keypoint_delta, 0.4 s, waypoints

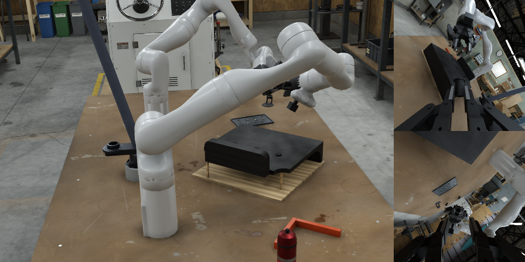R 271 603 1783, -43 43 79, -82 -55 -15, 38. L 219 648 1938, -8 12 -99, -63 -78 -4, 16. Camera 814, -2 38 92, 100 4 0

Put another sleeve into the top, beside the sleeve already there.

R487519535497492504502485506 L497505475517503500500477498
